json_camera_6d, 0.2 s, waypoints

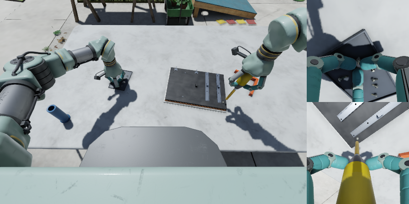R 362 -73 560, -1 52 85, 98 -17 12, 28, tips 0 -24 132, 18 11 132, -17 11 132. L -209 -111 777, 0 52 86, -96 -23 13, 8, tips 0 12 132, 10 -6 132, -11 -6 132. Base. Head 0 59. Camera 1369, 0 -52 -86
{"right": {"position": [0.362, -0.073, 0.560], "rotation": [-0.208, -0.834, 0.511, 0.978, -0.172, 0.117], "gripper": 0.028, "thumb": [0.000, -0.024, 0.132], "index": [0.018, 0.011, 0.132], "middle": [-0.017, 0.011, 0.132]}, "left": {"position": [-0.209, -0.111, 0.777], "rotation": [-0.265, 0.825, -0.499, -0.964, -0.229, 0.135], "gripper": 0.008, "thumb": [0.000, 0.012, 0.132], "index": [0.010, -0.006, 0.132], "middle": [-0.011, -0.006, 0.132]}, "base": [0.000, 0.000, 0.000], "head": [0.000, 1.021]}

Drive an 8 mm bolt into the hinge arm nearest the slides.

{"right": {"position": [0.362, -0.073, 0.560], "rotation": [-0.208, -0.834, 0.511, 0.978, -0.172, 0.117], "gripper": 0.013, "thumb": [0.001, -0.004, 0.118], "index": [-0.010, -0.005, 0.106], "middle": [0.005, -0.003, 0.112]}, "left": {"position": [-0.209, -0.111, 0.777], "rotation": [-0.265, 0.825, -0.499, -0.964, -0.229, 0.134], "gripper": 0.008, "thumb": [0.000, 0.012, 0.133], "index": [0.011, -0.006, 0.133], "middle": [-0.010, -0.005, 0.132]}, "base": [0.000, 0.000, 0.000], "head": [0.000, 1.021]}
